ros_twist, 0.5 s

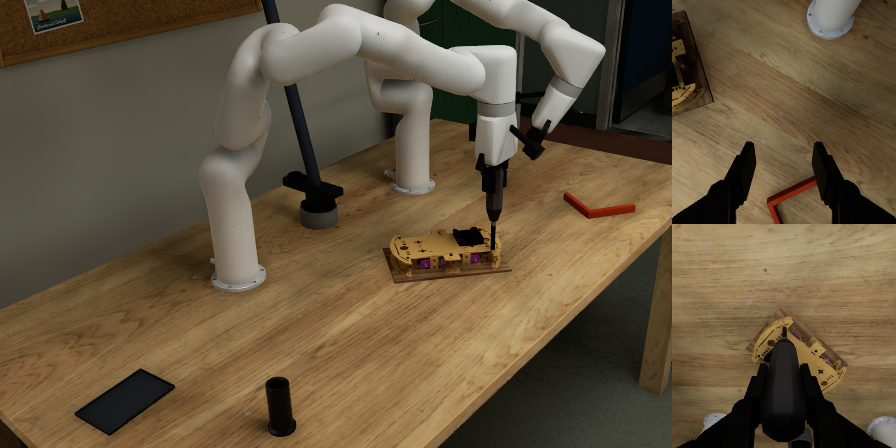R 487 62 217, 1 2 -100, 0 -100 -2, 33. L 400 381 190, -39 -22 -89, -49 87 0, 60. Camera 1227 -1187 815, -63 64 -44, 73 68 -6

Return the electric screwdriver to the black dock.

right_twist: {linear: {x: 0.000, y: -0.001, z: 0.005}, angular: {x: 0.00, y: 0.00, z: 0.04}}
right_gripper: {position: 0.000}
left_twist: {linear: {x: 0.000, y: 0.000, z: 0.000}, angular: {x: 0.00, y: 0.00, z: 0.00}}
left_gripper: {position: 0.060}
